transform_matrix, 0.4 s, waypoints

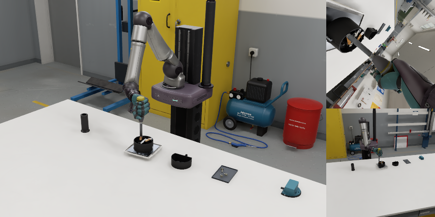R 554 145 204, 94 33 -7, -33 93 -16, 0, tips 36 63 103, 20 34 73, 6 34 74, -9 28 69, -20 28 69. Base. Camera 1723 1160 880, -74 -55 -38, -60 80 1
matrix: -0.017 -0.334 0.943 0.554 -0.174 0.929 0.326 0.145 -0.985 -0.158 -0.074 0.204; gripper: 0.000; thumb: 0.036 0.063 0.103; index: 0.020 0.034 0.073; middle: 0.006 0.034 0.074; ring: -0.009 0.028 0.069; little: -0.020 0.028 0.069
base: 0.000 0.000 0.000

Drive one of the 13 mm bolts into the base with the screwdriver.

matrix: -0.018 -0.333 0.943 0.553 -0.173 0.930 0.325 0.144 -0.985 -0.157 -0.074 0.200; thumb: 0.034 0.074 0.096; index: 0.021 0.042 0.053; middle: 0.006 0.043 0.050; ring: -0.010 0.042 0.050; little: -0.023 0.041 0.047
